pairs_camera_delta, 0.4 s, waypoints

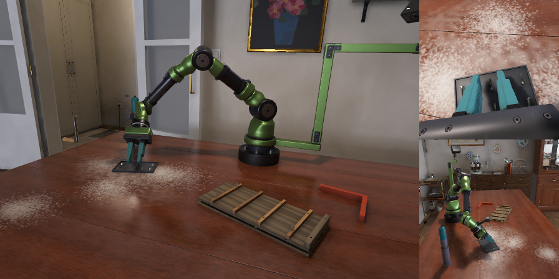R -272 73 921, -4 90 -43, -100 -3 2, 28. Camera 371, 3 -96 -27

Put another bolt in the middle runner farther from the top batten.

position x=-1 y=+19 z=+6 rotation rx=+0.0 ry=-0.5 rz=-0.2 grip=-15
